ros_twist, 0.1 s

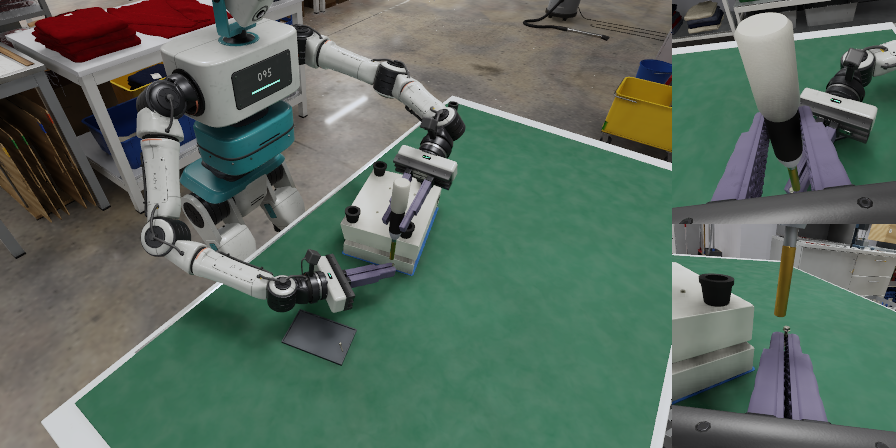R 628 -121 101, 50 85 -14, 86 -51 0, 2. L 626 -115 252, 7 -89 -45, -100 -8 0, 29. Base. Camera 916 -694 840, -45 58 -68, 79 61 0

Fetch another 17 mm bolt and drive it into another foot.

right_twist: {linear: {x: -0.023, y: 0.011, z: 0.021}, angular: {x: 0.00, y: 0.00, z: 0.00}}
right_gripper: {position: 0.005}
left_twist: {linear: {x: 0.000, y: 0.000, z: 0.000}, angular: {x: 0.00, y: 0.00, z: 0.00}}
left_gripper: {position: 0.000}
cmd_vel: {linear: {x: 0.000, y: 0.000}, angular: {z: 0.00}}
